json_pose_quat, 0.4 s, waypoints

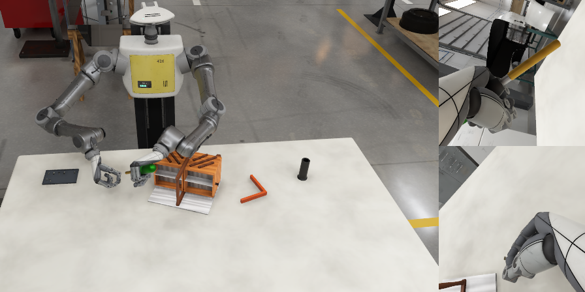R 685 -167 103, 20 89 -41, 72 -42 -55, 0, tips 19 46 122, 19 57 124, 7 47 75, -11 45 67. L 888 -75 239, 68 -13 -72, -21 91 -37, 0, tips 23 -65 115, 22 -42 72, 6 -40 72, -11 -37 66. Base. Camera 2077 -5 1333, -78 15 -60, 15 99 5
{"right": {"position": [0.685, -0.167, 0.103], "rotation": [0.458, -0.789, -0.286, -0.294], "gripper": 0.000, "thumb": [0.019, 0.046, 0.122], "index": [0.019, 0.057, 0.124], "middle": [0.007, 0.047, 0.075], "ring": [-0.011, 0.045, 0.067]}, "left": {"position": [0.888, -0.075, 0.239], "rotation": [0.346, -0.169, 0.913, -0.138], "gripper": 0.000, "thumb": [0.023, -0.065, 0.115], "index": [0.022, -0.042, 0.072], "middle": [0.006, -0.040, 0.072], "ring": [-0.011, -0.037, 0.066]}, "base": [0.000, 0.000, 0.000]}

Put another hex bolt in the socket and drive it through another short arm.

{"right": {"rotation": [0.457, -0.788, -0.287, -0.296], "thumb": [0.019, 0.048, 0.121], "index": [0.020, 0.055, 0.123]}, "left": {"position": [0.888, -0.074, 0.239], "rotation": [0.349, -0.169, 0.912, -0.136], "thumb": [0.025, -0.071, 0.110], "index": [0.022, -0.050, 0.061], "middle": [0.007, -0.050, 0.064], "ring": [-0.012, -0.046, 0.058]}}
